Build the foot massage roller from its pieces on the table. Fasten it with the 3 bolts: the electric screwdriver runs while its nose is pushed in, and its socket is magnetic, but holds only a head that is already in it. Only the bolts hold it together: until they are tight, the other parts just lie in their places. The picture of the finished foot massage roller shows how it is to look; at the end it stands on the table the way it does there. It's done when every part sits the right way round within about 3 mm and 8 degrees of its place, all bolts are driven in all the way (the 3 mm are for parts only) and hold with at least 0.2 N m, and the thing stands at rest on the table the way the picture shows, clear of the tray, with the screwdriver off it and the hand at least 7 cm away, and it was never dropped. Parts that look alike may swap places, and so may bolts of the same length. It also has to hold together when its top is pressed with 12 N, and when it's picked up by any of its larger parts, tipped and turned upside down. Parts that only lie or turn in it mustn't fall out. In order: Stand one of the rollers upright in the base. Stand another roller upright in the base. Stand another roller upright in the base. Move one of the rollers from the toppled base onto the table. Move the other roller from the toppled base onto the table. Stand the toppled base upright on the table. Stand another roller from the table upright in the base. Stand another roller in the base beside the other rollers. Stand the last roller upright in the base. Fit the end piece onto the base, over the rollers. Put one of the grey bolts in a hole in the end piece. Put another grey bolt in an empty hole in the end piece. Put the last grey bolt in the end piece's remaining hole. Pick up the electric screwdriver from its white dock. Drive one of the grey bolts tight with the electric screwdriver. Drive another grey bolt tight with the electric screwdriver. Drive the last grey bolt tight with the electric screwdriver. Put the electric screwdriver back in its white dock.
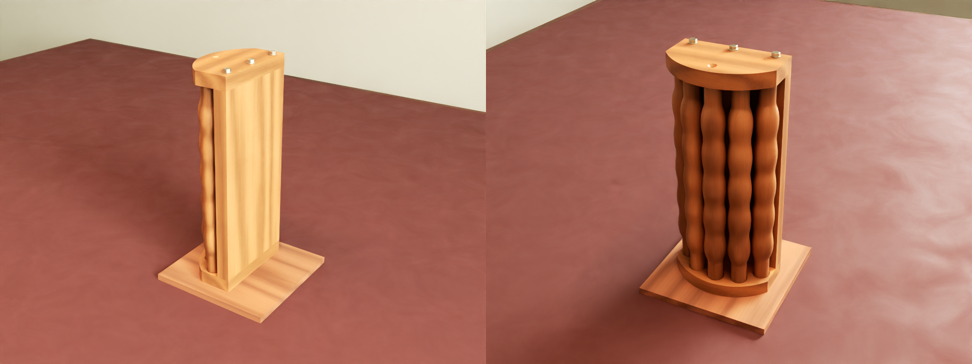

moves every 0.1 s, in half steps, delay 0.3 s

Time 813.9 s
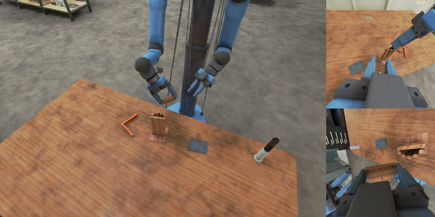C550 R505669405550582473417554512086e488644494 L535658406440566455437495577029e600648500

R469530492494506539500 L503532501526454481500
R478520495495504529500 L501526502522460486497
R486514497497502518500 L501522502518468491500
R492508498 L502516503515476493500
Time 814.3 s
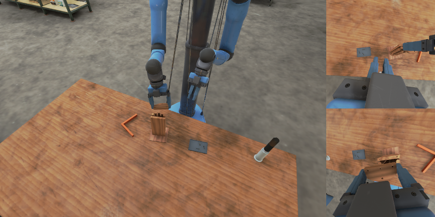C550 R495680402512594467403517515086e492645497 L535666405472583452412499548017e598650488

R497502499499500503500 L499510503510484496500
L499506503505492497500
hold
L500500500500500500503
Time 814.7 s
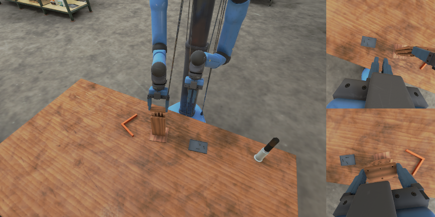C550 R491683401497594465401503516086e494646498 L536671405491591460403500522014e591650480

hold
hold
L500498500500500500497
hold
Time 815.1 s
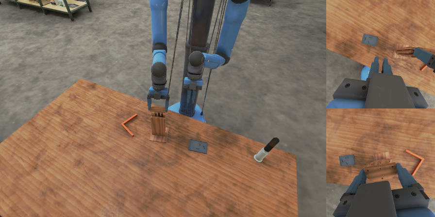C550 R491683401496594465401502516086e494646498 L536672405493592461402501520014e591650479

hold
L501500502
L501500502500500500506
hold
hold
